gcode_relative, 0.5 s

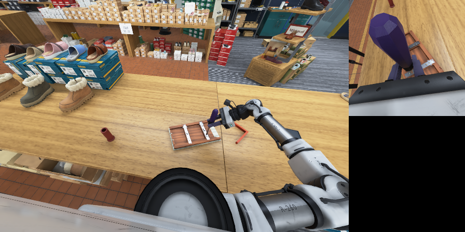R 669 -126 159, -4 77 -64, 100 6 0, 27. Base. Head 9 50. Camera 246 12 693, 64 10 -77, 16 -99 0

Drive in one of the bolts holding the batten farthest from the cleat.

G91 G1 X-0.5 Y-0.1 Z-4.0 A0.0 B0.0 C0.0 S0.0
